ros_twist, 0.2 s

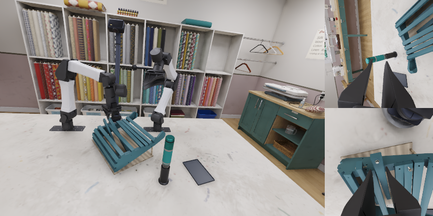R 122 -20 126, 7 8 -99, -53 85 3, 26. L 230 179 365, 77 -24 -59, -55 21 -81, 24. Camera 990 135 556, -91 18 -37, 15 98 11

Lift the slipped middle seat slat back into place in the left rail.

right_twist: {linear: {x: 0.000, y: 0.002, z: -0.020}, angular: {x: -0.08, y: 0.02, z: 0.00}}
right_gripper: {position: 0.026}
left_twist: {linear: {x: 0.000, y: 0.000, z: 0.000}, angular: {x: 0.00, y: 0.00, z: 0.00}}
left_gripper: {position: 0.024}
